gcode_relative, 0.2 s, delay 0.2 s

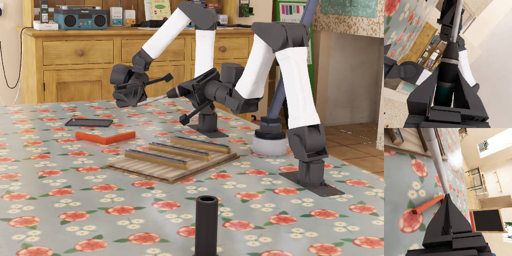R 322 -274 109, 57 75 -33, 40 9 91, 1. L 192 -196 160, 17 -98 9, 44 16 88, 34. Camera 938 1542 473, -40 -89 -22, -92 40 2

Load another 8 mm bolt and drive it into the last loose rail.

T1 G91 G1 X0.1 Y0.1 Z0.3 A0.0 B0.0 C0.0 S26.4
T2 G91 G1 X0.0 Y0.0 Z0.0 A0.0 B0.0 C0.0 S24.1
